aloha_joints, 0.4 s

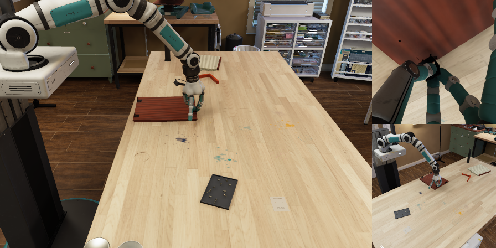R joints -29 69 69 -1 34 26, 655 323 807, 12 5 -99, 99 7 12, 1, tips 0 -8 146, 102 -33 138, 7 7 147, -6 6 149, -107 -35 135. Torso joints 780. Base. Camera 631 -990 1505, -2 86 -52, 100 2 0
[-0.502, 1.210, 1.207, -0.024, 0.591, 0.451, 0.01, 0.000, -0.008, 0.146, 0.102, -0.033, 0.138, 0.007, 0.007, 0.147, -0.006, 0.006, 0.149, -0.107, -0.035, 0.135, 0.780, 0.000, 0.000, 0.000]

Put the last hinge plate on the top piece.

[-0.505, 1.233, 1.216, -0.041, 0.532, 0.470, 0.00, 0.000, -0.005, 0.145, 0.103, -0.033, 0.137, 0.003, 0.004, 0.145, -0.001, 0.001, 0.145, -0.107, -0.035, 0.134, 0.780, 0.000, 0.000, 0.000]
